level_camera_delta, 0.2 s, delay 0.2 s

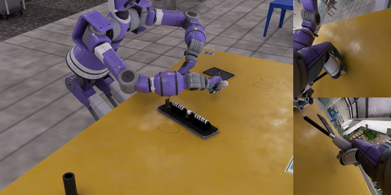R 333 880 1634, 55 83 9, 50 -42 76, 0, tips 35 65 102, 21 41 65, 5 40 64, -10 38 59. L 176 908 1769, 18 95 -24, 80 1 61, 0, tips 19 -36 106, 18 -57 107, 6 -45 63, -10 -43 56. Base. Camera 905, -2 48 88, 100 3 0

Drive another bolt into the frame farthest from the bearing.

R513491485500500500500t500501500i500506493m500507495r500504496 L500501500500500500501t499500500i499498501m500500500r500500500 B500500500
